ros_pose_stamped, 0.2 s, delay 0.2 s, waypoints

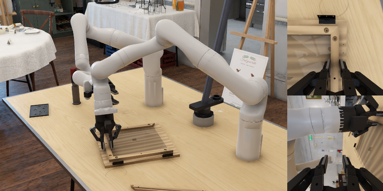R 404 -140 189, 0 100 0, 0 0 -100, 38. L 514 -26 42, 8 22 -97, 95 -32 0, 23. Camera 1166 1222 821, -52 -77 -37, -83 56 -2
right_pose: {position: {x: 0.4043, y: -0.1401, z: 0.1893}, orientation: {x: -0.707, y: -0.001, z: -0.001, w: 0.707}}
right_gripper: {position: 0.0383}
left_pose: {position: {x: 0.5138, y: -0.0265, z: 0.0416}, orientation: {x: -0.808, y: -0.577, z: -0.097, w: 0.067}}
left_gripper: {position: 0.0227}

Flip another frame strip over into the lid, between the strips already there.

right_pose: {position: {x: 0.4036, y: -0.1402, z: 0.1886}, orientation: {x: -0.712, y: 0.000, z: 0.001, w: 0.702}}
left_pose: {position: {x: 0.5127, y: -0.0262, z: 0.0396}, orientation: {x: -0.806, y: -0.580, z: -0.097, w: 0.068}}
left_gripper: {position: 0.0364}
